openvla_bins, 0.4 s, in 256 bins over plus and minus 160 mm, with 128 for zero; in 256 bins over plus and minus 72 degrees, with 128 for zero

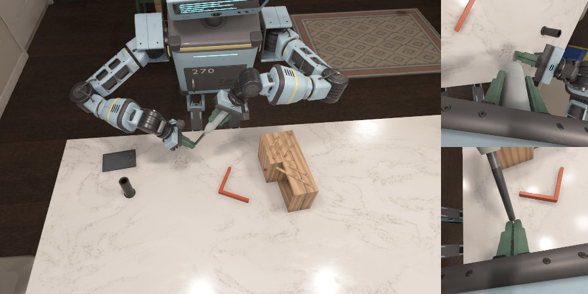R -116 -8 1251, 67 40 63, 9 80 -60, 2. L -15 -97 1147, -54 55 64, -84 -26 -48, 32. Base. Camera 1166, -1 -60 -80

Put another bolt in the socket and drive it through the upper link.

131 125 126 128 133 125 0 128 128 128 128 128 128 3 128 128 128
